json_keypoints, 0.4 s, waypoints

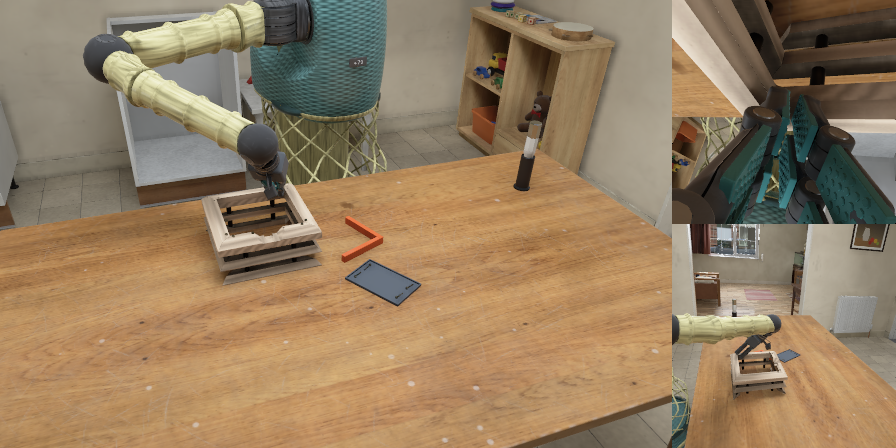R 532 -410 131, -52 38 -77, -61 -79 2, 6. Base. Camera 1705 -862 816, -74 39 -54, 46 89 1
{"arm": {"points": [594.5, -455.3, 223.1, 540.0, -399.9, 130.7, 524.2, -420.7, 131.3]}, "base": [0.0, 0.0, 0.000]}

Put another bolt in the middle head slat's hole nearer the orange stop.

{"arm": {"points": [595.7, -455.7, 216.6, 539.3, -402.7, 124.3, 527.2, -418.6, 124.7]}, "base": [0.0, 0.1, -0.001]}
